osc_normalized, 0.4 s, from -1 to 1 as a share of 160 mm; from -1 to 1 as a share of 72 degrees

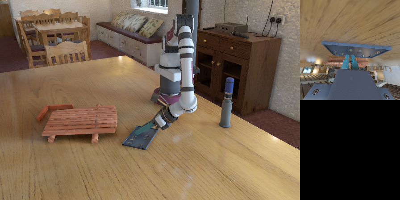R 292 235 21, 52 -59 -62, 75 66 1, 6. Camera 664 1038 550, -43 -81 -41, -88 47 -1

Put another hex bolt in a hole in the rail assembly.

[0.157, -0.241, 0.209, 0.227, 0.075, -0.112, 1.00]
